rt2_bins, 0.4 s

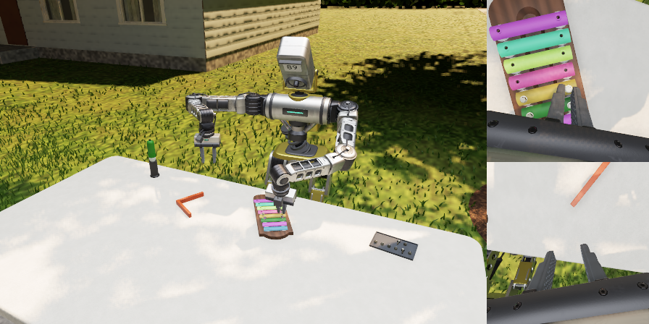R 349 -330 153, 0 0 -100, 31 -95 0, 40. L 475 50 49, -35 -5 -93, 1 100 -6, 11. Base. Camera 1642 364 835, -84 -34 -43, -37 93 -2

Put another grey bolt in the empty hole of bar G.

0 128 128 128 128 128 128 162 128 128 125 127 128 128 236 128 128 128
